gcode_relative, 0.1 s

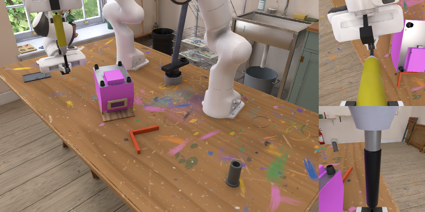R 578 -85 230, 21 97 -16, 98 -21 0, 2. L 580 -77 448, 0 2 -100, -93 37 1, 34. Camera 1031 974 735, -58 -61 -54, -73 69 0

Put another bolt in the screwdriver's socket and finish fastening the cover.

T1 G91 G1 X0.1 Y0.0 Z1.9 A0.0 B0.0 C0.0 S3.7
T2 G91 G1 X0.0 Y0.0 Z0.0 A0.0 B0.0 C0.0 S0.0
